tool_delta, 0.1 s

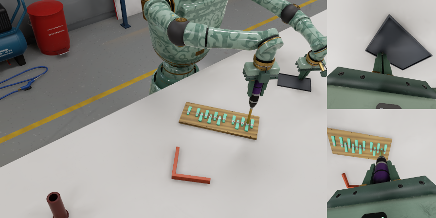R 337 759 905, 0 100 0, 100 0 8, 32. L 651 927 1220, -4 96 29, -99 -1 -10, 2. Base. Camera 1704, 0 68 73, 100 -1 0

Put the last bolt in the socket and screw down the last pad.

R499500504500500500491 L500500502500500500498 B500500500
